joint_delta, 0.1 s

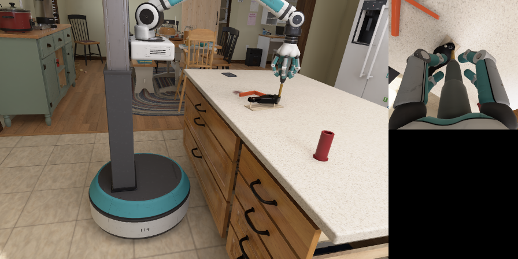R joints 19 51 68 0 61 74, 694 -222 929, 1 0 -100, -6 -100 0, 49, tips 0 -34 146, 30 -13 146, 21 24 146, -16 28 145, -31 -6 145. Torso joints 680. Base. Camera -59 -1352 1184, 24 88 -41, 97 -24 6

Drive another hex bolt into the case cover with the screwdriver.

R500509502500495500505t500499501i503502501m500504501r496501501l497496501 B500500500
